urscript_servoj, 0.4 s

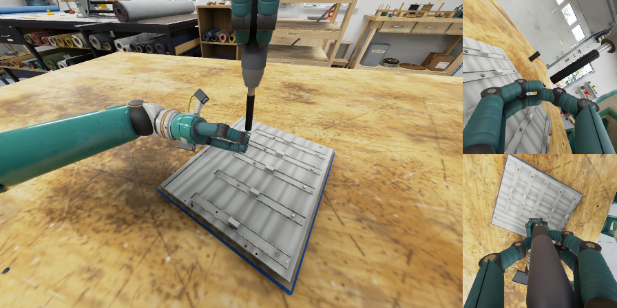R joints 114 28 -87 88 -70 81 73, 406 54 255, -4 -2 -100, -99 -14 4, 21, tips 0 -18 143, 12 21 146, -12 18 146. L joints 26 32 -28 81 -52 67 -137, 402 45 94, -4 -100 -2, -65 1 76, 0, tips 0 5 129, 12 -4 130, -12 -4 130. Torso joints 481. Base. Head 15 45. Camera 187 21 278, 68 18 -71, 26 -97 0
servoj([1.9911, 0.4968, -1.5106, 1.5430, -1.2258, 1.4214, 1.2746]) # right
rq_move(213) # right
set_thumb([0.000, -0.018, 0.143]) # right
set_index([0.012, 0.021, 0.146]) # right
set_middle([-0.012, 0.018, 0.146]) # right
servoj([0.4553, 0.5660, -0.4872, 1.4212, -0.9029, 1.1628, -2.3923]) # left
rq_move(255) # left
set_thumb([0.000, 0.005, 0.129]) # left
set_index([0.012, -0.004, 0.130]) # left
set_middle([-0.012, -0.004, 0.130]) # left
set_torso([0.481])
set_base([0.000, 0.000, 0.0000])
set_head([0.2632, 0.7862])

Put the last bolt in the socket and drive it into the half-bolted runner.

servoj([1.9786, 0.4975, -1.5194, 1.5527, -1.2380, 1.4082, 1.2784]) # right
rq_move(244) # right
set_thumb([0.000, 0.004, 0.133]) # right
set_index([0.012, -0.002, 0.136]) # right
set_middle([-0.012, 0.004, 0.140]) # right
set_thumb([0.000, 0.003, 0.127]) # left
set_index([0.012, -0.002, 0.129]) # left
set_middle([-0.012, -0.002, 0.129]) # left
set_head([0.2607, 0.7854])
